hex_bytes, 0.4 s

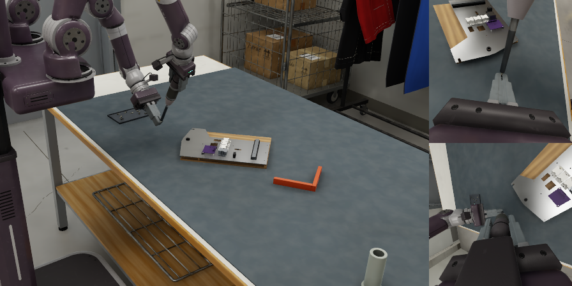R -109 608 1645, -13 85 50, 67 45 -59, 36. L -185 781 1713, 51 67 -54, -73 -1 -69, 2. Base. Camera 845, 1 45 89, 100 -2 0

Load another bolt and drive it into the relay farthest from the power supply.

7F480A8318168037FEB73800800800800800800FFF800800800
